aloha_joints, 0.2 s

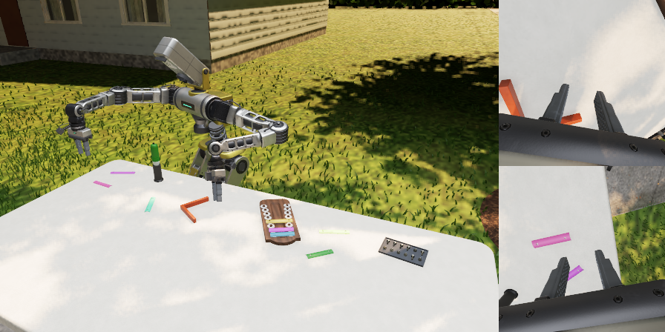R joints 97 22 -98 51 -82 91 10, 593 -193 154, 0 0 -100, 32 -95 0, 41. L joints 115 108 -126 130 -127 81 9, 304 472 62, 24 32 -92, 28 88 38, 40. Torso joints 331. Base. Camera 1077 1545 835, -60 -67 -43, -74 67 -2
[2.008, 1.883, -2.207, 2.273, -2.219, 1.413, 0.154, 0.36, 1.699, 0.379, -1.708, 0.888, -1.424, 1.582, 0.172, 0.37, 0.331, 0.000, 0.000, 0.000]

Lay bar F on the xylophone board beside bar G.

[1.994, 1.674, -2.264, 2.287, -2.156, 1.401, 0.442, 0.36, 1.617, 0.384, -1.727, 0.905, -1.453, 1.492, 0.185, 0.31, 0.334, 0.000, 0.000, 0.000]
